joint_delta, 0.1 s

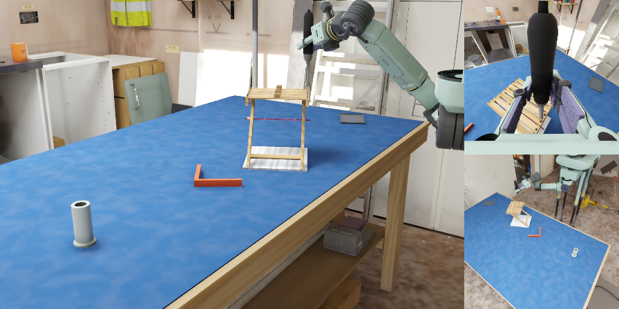R joints 76 75 -47 120 -144 92 43, 750 -306 356, 81 -47 -36, -50 -87 1, 28. Torso joints 599. Base. Camera 27 1085 529, 56 -77 -32, -81 -58 -1

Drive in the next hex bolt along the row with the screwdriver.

R500500500501500501500473 B500500500
